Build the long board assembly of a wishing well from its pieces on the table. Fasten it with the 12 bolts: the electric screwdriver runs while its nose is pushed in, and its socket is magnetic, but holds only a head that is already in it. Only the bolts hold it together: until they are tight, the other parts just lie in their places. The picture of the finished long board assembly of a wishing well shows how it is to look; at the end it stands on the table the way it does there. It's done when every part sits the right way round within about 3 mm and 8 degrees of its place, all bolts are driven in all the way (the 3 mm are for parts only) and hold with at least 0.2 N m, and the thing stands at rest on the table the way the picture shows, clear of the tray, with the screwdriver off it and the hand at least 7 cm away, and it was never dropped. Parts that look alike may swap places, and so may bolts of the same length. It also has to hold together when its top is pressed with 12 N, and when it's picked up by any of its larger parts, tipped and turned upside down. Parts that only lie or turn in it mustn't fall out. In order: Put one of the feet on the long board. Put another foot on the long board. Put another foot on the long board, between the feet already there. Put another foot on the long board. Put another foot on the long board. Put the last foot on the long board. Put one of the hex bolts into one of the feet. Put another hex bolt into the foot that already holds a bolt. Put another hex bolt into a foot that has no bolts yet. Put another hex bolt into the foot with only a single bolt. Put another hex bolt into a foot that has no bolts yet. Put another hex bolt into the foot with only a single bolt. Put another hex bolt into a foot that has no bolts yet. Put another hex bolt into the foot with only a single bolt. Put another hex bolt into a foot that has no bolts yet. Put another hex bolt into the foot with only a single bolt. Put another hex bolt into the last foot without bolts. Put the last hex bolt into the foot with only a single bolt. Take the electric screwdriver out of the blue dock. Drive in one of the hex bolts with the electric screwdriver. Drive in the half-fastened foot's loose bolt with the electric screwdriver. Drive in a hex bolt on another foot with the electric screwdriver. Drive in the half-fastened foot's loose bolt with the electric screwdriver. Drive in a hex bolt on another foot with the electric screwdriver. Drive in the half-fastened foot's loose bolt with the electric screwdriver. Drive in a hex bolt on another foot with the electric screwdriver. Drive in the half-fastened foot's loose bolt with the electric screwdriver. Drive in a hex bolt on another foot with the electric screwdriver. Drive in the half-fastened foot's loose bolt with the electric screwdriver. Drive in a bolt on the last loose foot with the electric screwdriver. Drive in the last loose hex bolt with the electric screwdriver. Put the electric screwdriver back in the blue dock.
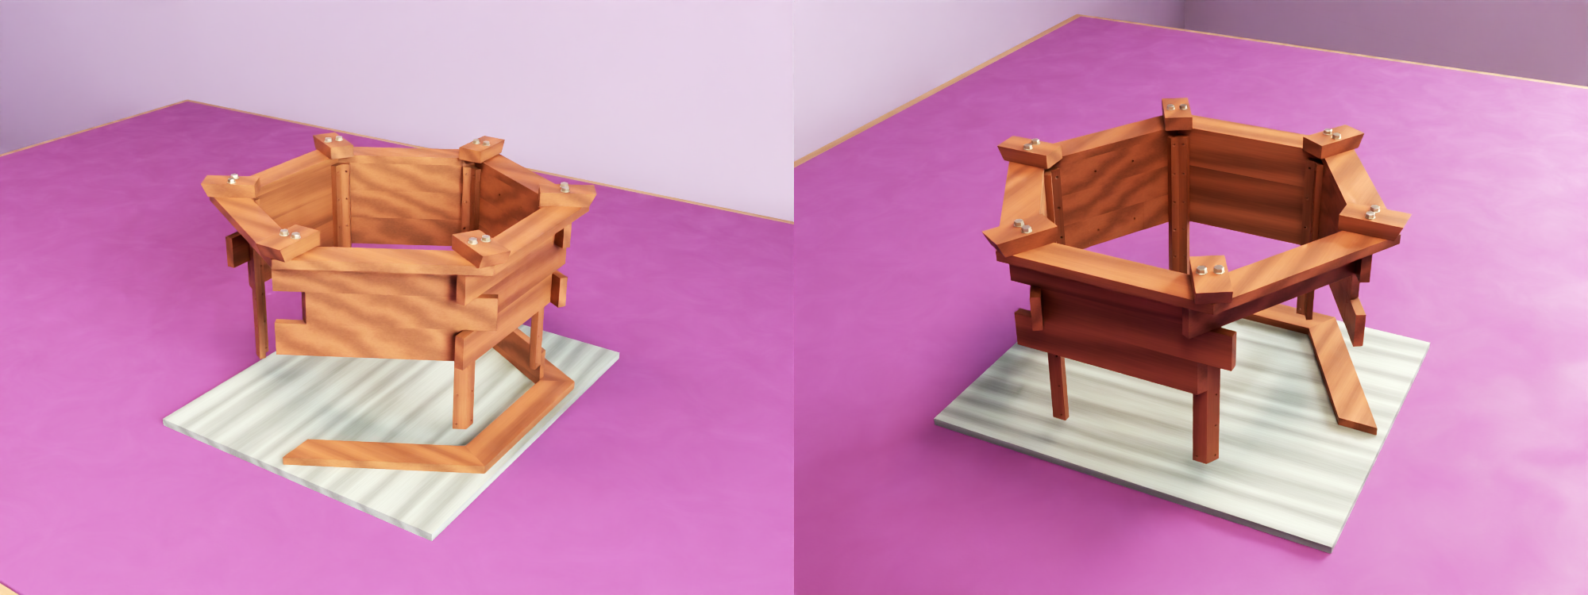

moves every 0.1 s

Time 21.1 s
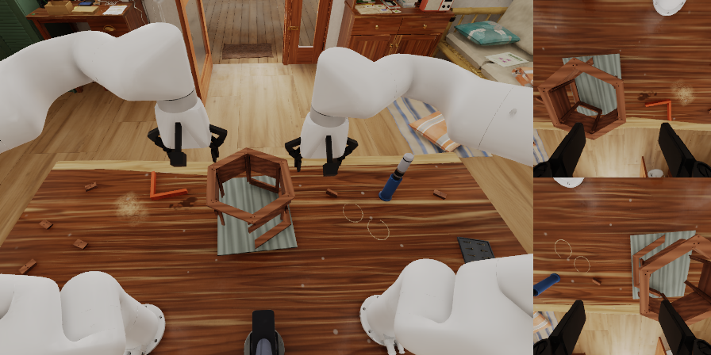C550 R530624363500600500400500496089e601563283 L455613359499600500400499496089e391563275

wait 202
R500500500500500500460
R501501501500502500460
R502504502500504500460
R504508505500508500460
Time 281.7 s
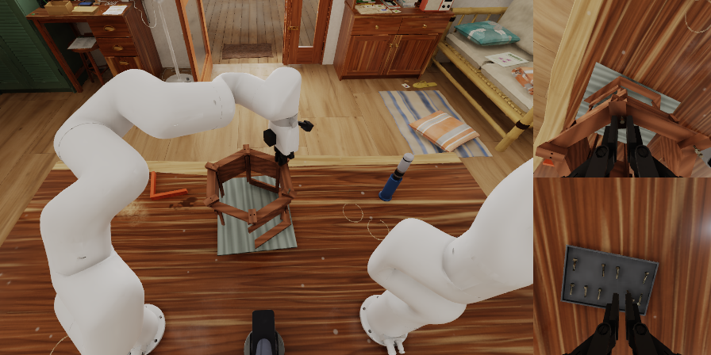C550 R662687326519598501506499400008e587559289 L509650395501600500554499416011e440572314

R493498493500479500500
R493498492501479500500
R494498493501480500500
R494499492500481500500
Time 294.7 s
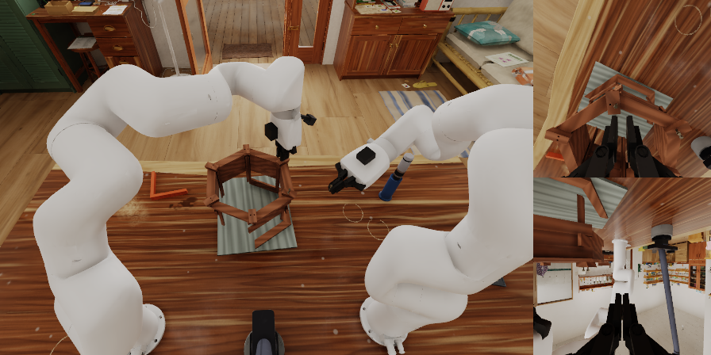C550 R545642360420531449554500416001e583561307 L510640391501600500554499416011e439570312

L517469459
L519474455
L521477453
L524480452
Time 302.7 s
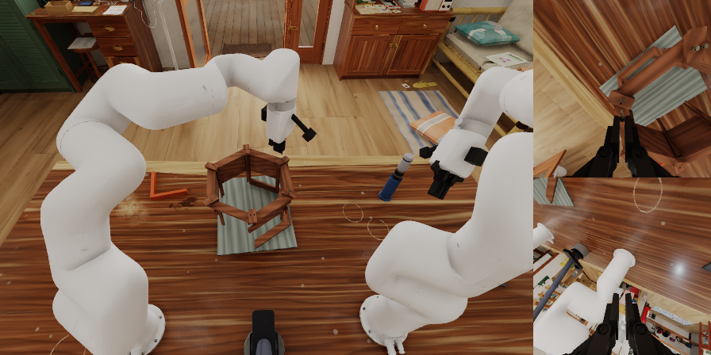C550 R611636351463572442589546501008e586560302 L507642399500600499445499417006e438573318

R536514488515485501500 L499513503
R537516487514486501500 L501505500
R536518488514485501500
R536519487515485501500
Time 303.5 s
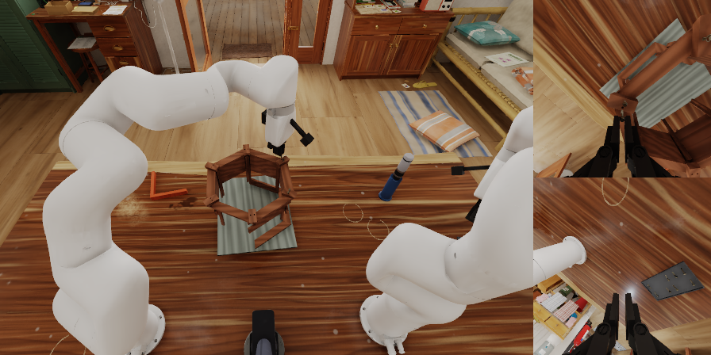C550 R640651342478590463575539553008e584559293 L507645400500600500442500419006e438573319

R529527491515485501500
R528529492514485501500
R527530493515486501500
R525531493515486501500
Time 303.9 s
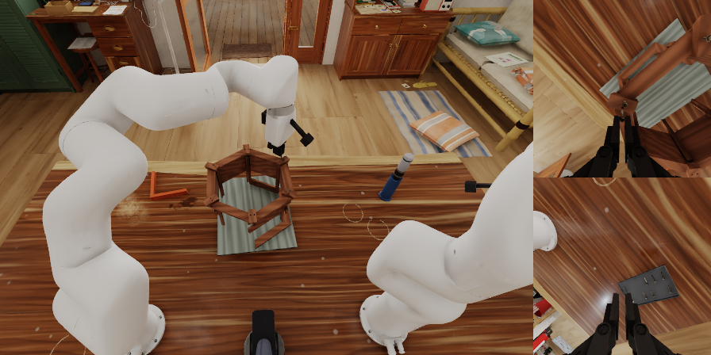C550 R651663338482596478561529574008e586559293 L507645400500600500442500419006e438573319

R524532493515486501500
R521532495515486501500
R520534495515486501500
R517532496514487501500
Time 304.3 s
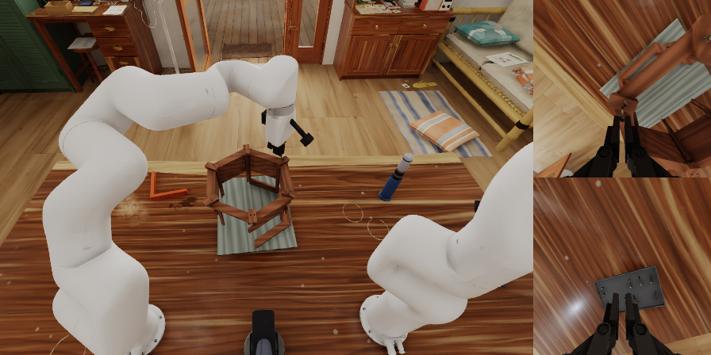C550 R661676336482598494544513589008e592560297 L507645400500600500442500419006e438573319

R515531496512488501500
R512523496510492500500
R507515499507495500500
R503506500
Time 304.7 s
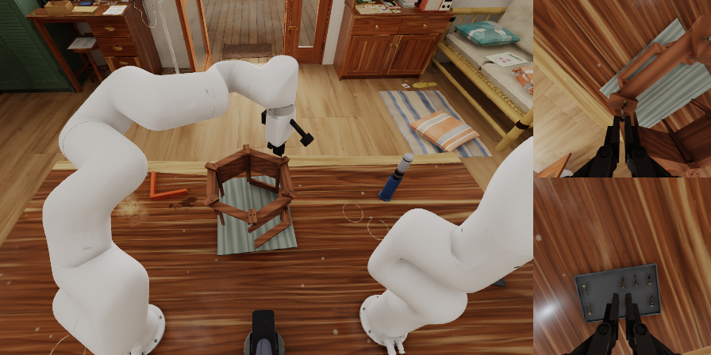C550 R666685334481598505531501595008e598563302 L507645400500600500442500419006e438573319

R500504501501499500500
hold
R500500500
hold
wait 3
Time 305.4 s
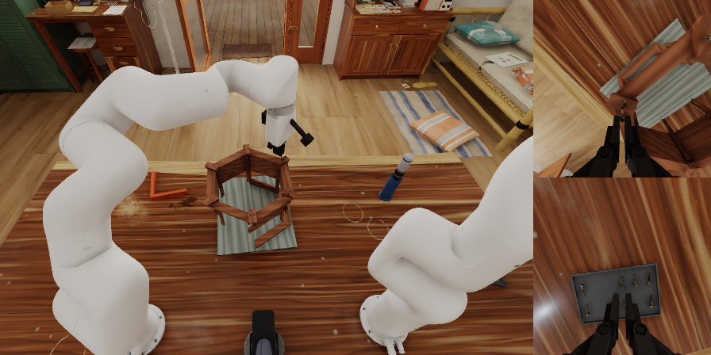C550 R666686334481598506531500595008e598563303 L507645400500600500442499419006e438573319

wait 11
R499502501500499500500 L500501500
R497503502 L500502499
R492507502500497500500 L500503499
R488509503500496500500 L500503500
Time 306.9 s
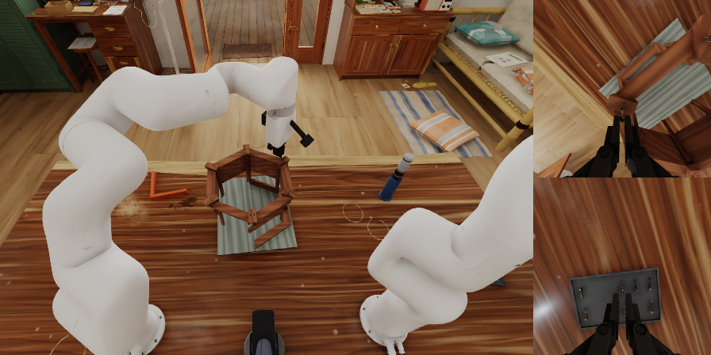C550 R664688335480598505528500596008e598563303 L507646400500600500442499419006e438573319

R486514503500494500500 L500502500
R486517504500494500500 L500503500
R489517502500495500500 L500503500
R496512502
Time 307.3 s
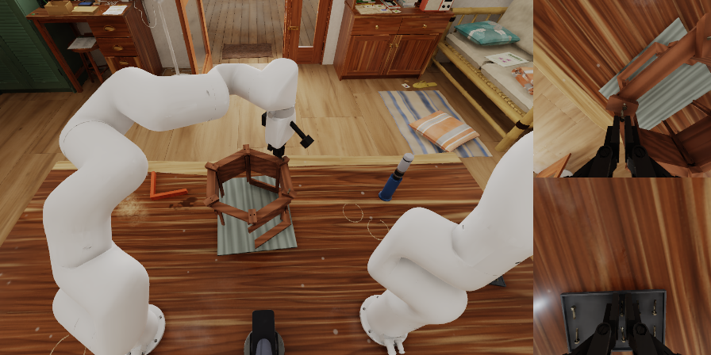C550 R659694336480598504521500598008e599564305 L507647400500600500442499419006e438573319

R501507500 L500502500
R500505500
hold
hold
R500502500500500500495
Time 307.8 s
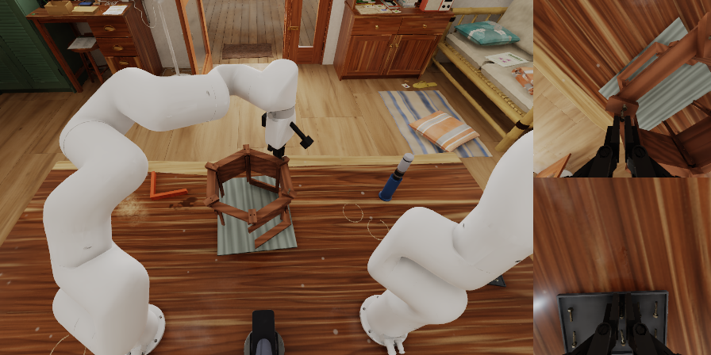C550 R659695336480598504521500598008e600564306 L507647400500600500442499419006e438573319

hold
hold
R500502499500500500495
R500499499
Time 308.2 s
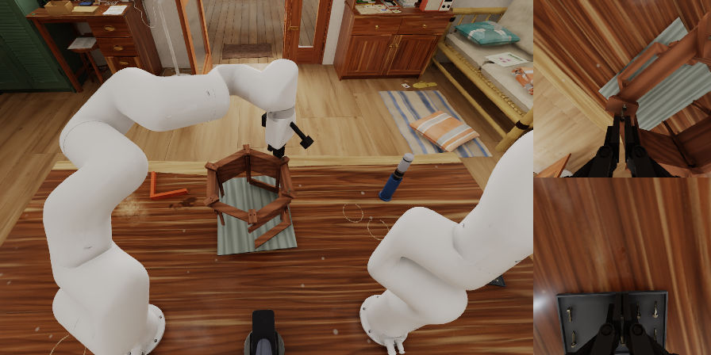C550 R659695336481598504520500598002e600564306 L507647400500600500442499419006e438573319

hold
R499502500
hold
L500501500
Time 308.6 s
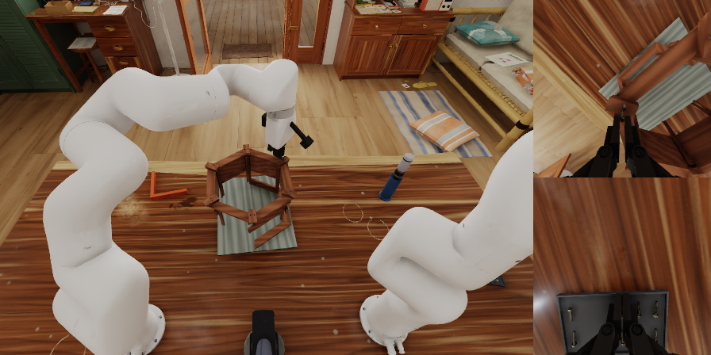C550 R659695336481598504521500598001e600564306 L507647400500600500442499419006e438573319

hold
hold
R499502500 L500500500
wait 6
R499499500
R499494500 L500501500
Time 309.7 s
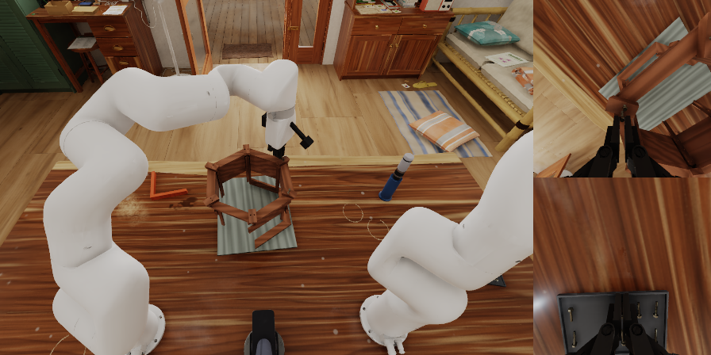C550 R659695336480598504520500598001e600564306 L507648400500600500442499419006e438574319

R500483500498503500500 L500503500
R501471500495505499500 L500506500
R500464500491509499500 L500506500
R497461500488512499500 L500504499
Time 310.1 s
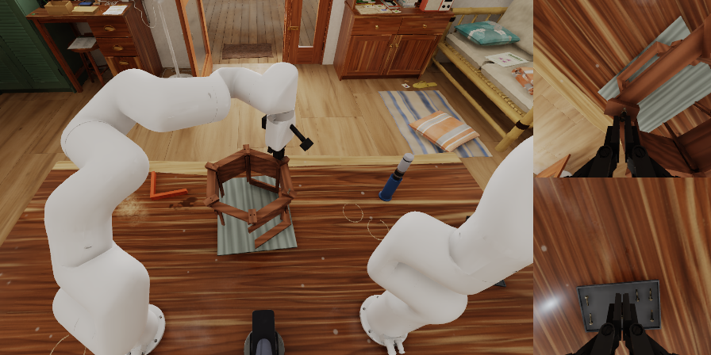C550 R659683336482598498530508595001e594561301 L507650400500600499442499419006e438574320

R494459501486514498500
R492458501486515498500 L500500500500500500514
R488459502485515498500 L500500500500500500505e503500498
R485461503485515498500
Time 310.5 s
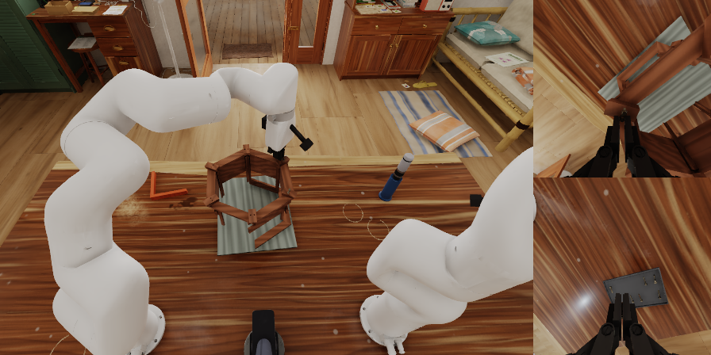C550 R655667337484597482549523584001e588560293 L507650400500600500442499419006e438574319

R482462506485514498500
R481463507485514499500
R477465510485515499500
R474466510485515498500
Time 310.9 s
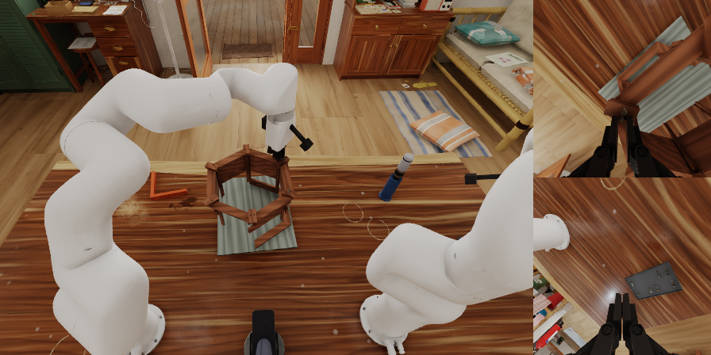C550 R646652340482593467566536566001e585559292 L507650400500600500442499419011e439574319

R471470510485515498500
R469472511485515499500 L500500500
R466475512485515499500
R466476512485515499500
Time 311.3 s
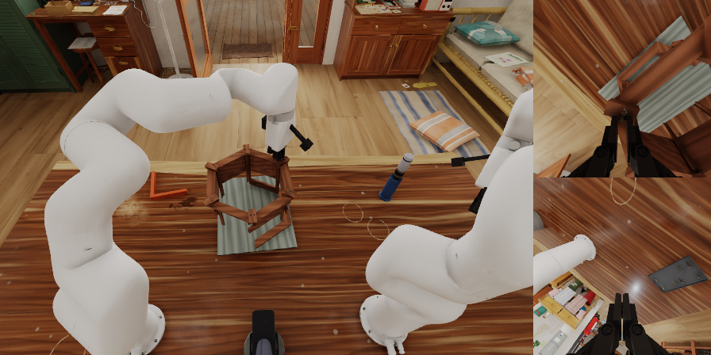C550 R634641344477586454579544542001e584559294 L507650400500600500442499419011e439574319

R464478512485515499500 L500496500
R463481511485515499500 L500492500
R461483512485515498500 L502483498500495500500
R460485513485515498500 L503476494500490500500
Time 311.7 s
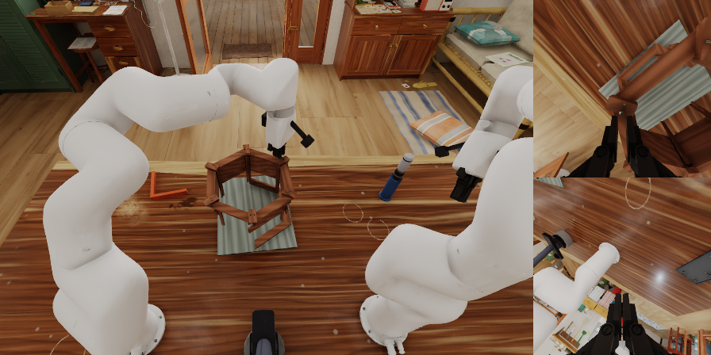C550 R619633349469576443587547515001e585560299 L507645399500600500446499416011e438573318

R460487514486515499500 L506472486500485500500
R459489513486515499500 L508472479500482500500
R458491513485515499500 L510476473499480500500
R458493513485515498500 L512479470499479500500
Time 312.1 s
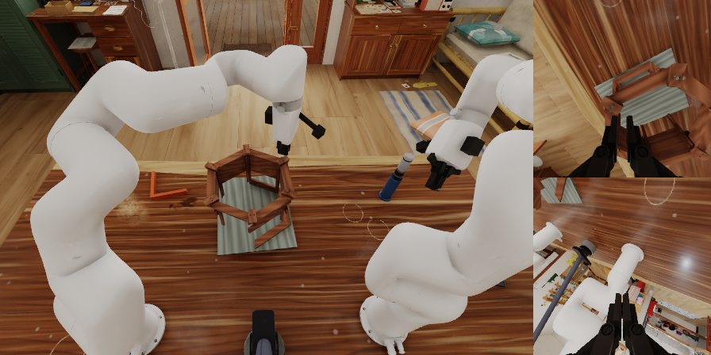C550 R603629354459565436589545488001e586561304 L511634390500600499469499405011e438570313

R459495512485515498500 L512482469500479500500
R459496511486516498500 L514483467500480500500
R459500510486515499500 L514485467500480501500
R459501511486515499500 L514487467499480501500
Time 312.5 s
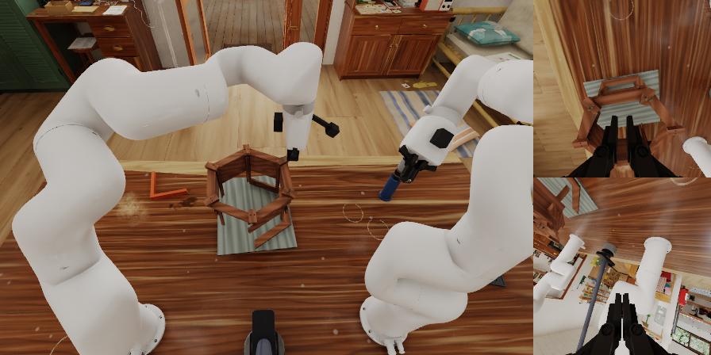C550 R586628359447554434585536462001e586562309 L517628377500600500498500400011e437567307

R458503511486515499500 L517488466500480500500
R458504510486516498500 L517490466500480500500
R459506508487516498500 L519492467500480500500
R458508508486516498500 L520494467500480500500
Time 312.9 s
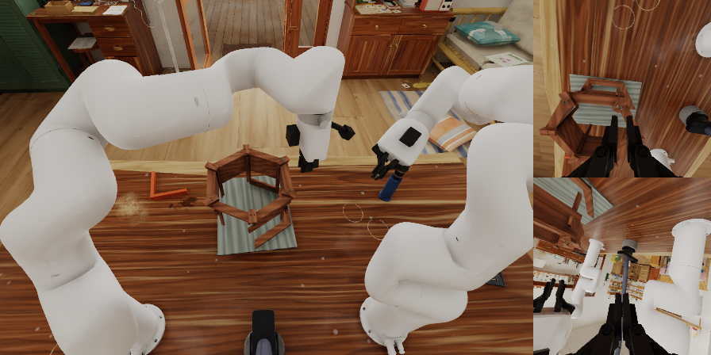C550 R569630362436543437576523439001e585562311 L524624363500600500526500404011e437565302

R459510506487515498500 L522496470500480500500
R459514505486516498500 L525501471499480500500
R462519502487516498500 L523509484499483500500
R466524499487516498500 L521514496500488500500
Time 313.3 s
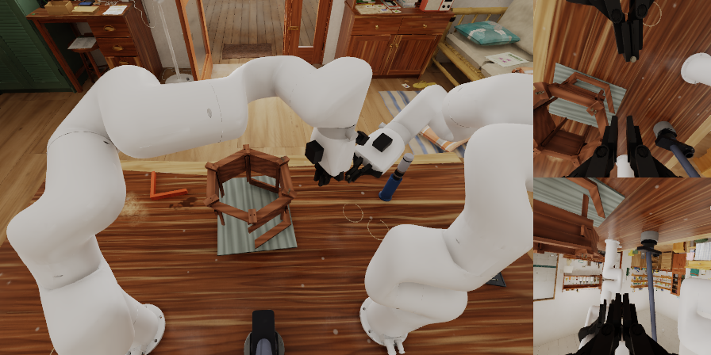C550 R553636364424534444561507421001e584562311 L533625354500600499550499414011e440566301

R471521494490512498500 L515514504500493500500
R477514491494507499500 L509509503
R485506492 L504502502
R491503493
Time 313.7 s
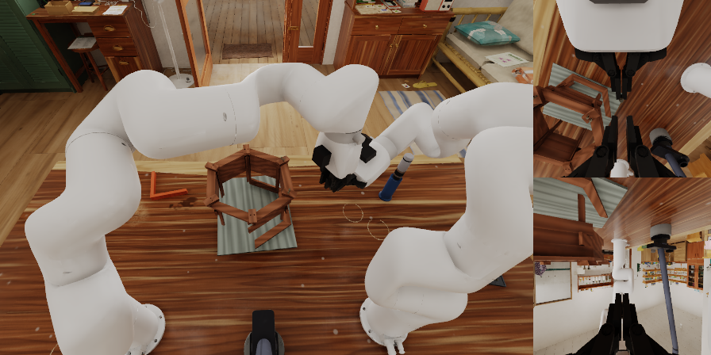C550 R545641361420530448554500416001e583562309 L537629355500600499554499416011e444569303

R496500497500501499500
R498500498
R499500500500500500500
R500500500
hold
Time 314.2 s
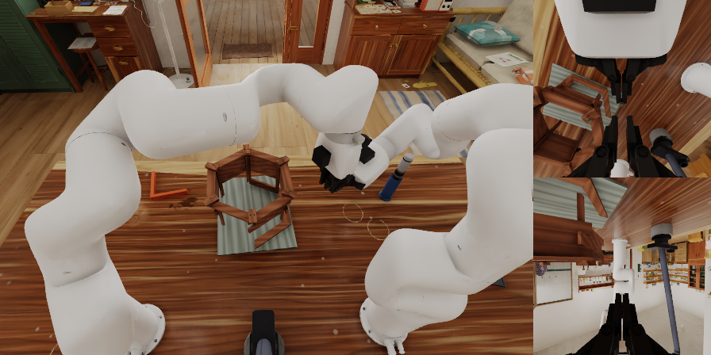C550 R544641360420531448554500416001e582561307 L537629355500600499553499416011e444569303

hold
hold
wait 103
L501502501
L502504502
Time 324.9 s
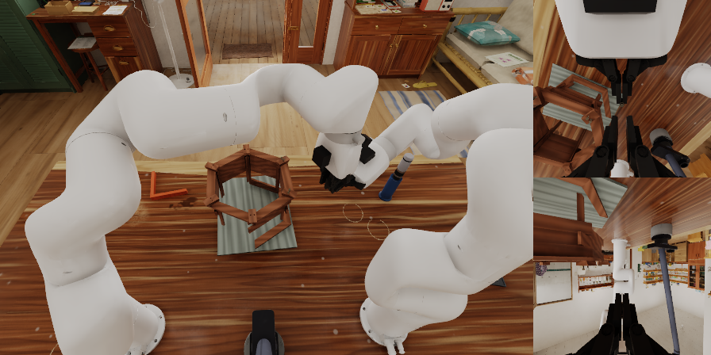C550 R544641360420531449554500416001e582561307 L537629355500600499553499415011e444569303

L504509503
L505511504
L503511502
L501509501
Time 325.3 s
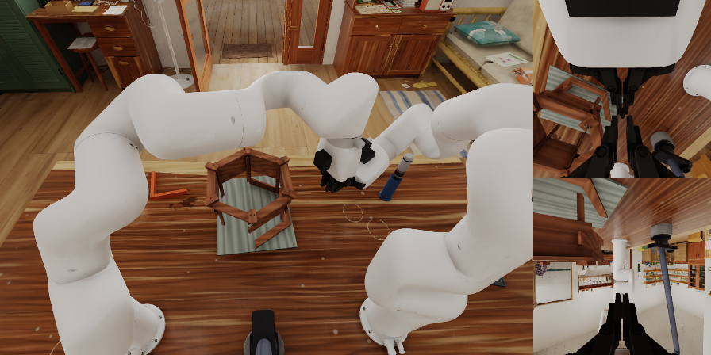C550 R544641360420531449554500416001e582561307 L538633356500600499553499416011e445570305

L500505500
L500504500
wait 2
L500500500500500500489
hold
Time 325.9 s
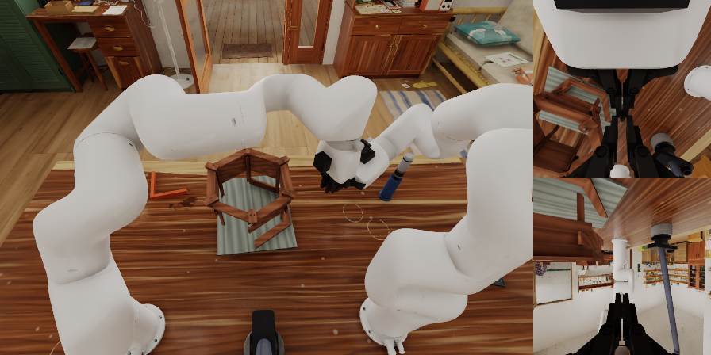C550 R544641360420531449554500416001e582561307 L538634356500600499553499416011e445570305

hold
hold
hold
hold
